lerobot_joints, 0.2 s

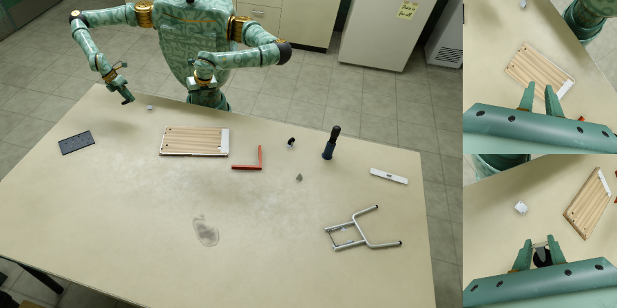R joints 98 70 -102 121 -94 66 -138, 412 -217 882, -3 50 -87, 30 83 47, 31. L joints 116 47 -97 107 144 -97 -53, 463 158 1012, -11 -28 -95, -64 75 -15, 21. Torso joints 261. Base. Camera 1393 590 1854, -62 -19 -76, -30 95 1
{"right_j1.pos": 98.1, "right_j2.pos": 69.9, "right_j3.pos": -102.1, "right_j4.pos": 120.9, "right_j5.pos": -93.5, "right_j6.pos": 66.3, "right_j7.pos": -138.1, "right_grip.pos": 28, "left_j1.pos": 116.2, "left_j2.pos": 47.0, "left_j3.pos": -96.6, "left_j4.pos": 107.0, "left_j5.pos": 144.4, "left_j6.pos": -96.8, "left_j7.pos": -52.6, "left_grip.pos": 19, "t1.pos": 261.4, "forward.pos": 0.0, "left.pos": 0.0, "turn_left.pos": 0.0}

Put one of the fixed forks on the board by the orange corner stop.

{"right_j1.pos": 98.0, "right_j2.pos": 66.6, "right_j3.pos": -100.4, "right_j4.pos": 122.5, "right_j5.pos": -95.2, "right_j6.pos": 63.1, "right_j7.pos": -139.6, "right_grip.pos": 1, "left_j1.pos": 113.1, "left_j2.pos": 44.9, "left_j3.pos": -93.3, "left_j4.pos": 104.5, "left_j5.pos": 144.8, "left_j6.pos": -96.4, "left_j7.pos": -61.1, "left_grip.pos": 19, "t1.pos": 261.4, "forward.pos": 0.0, "left.pos": 0.0, "turn_left.pos": 0.0}
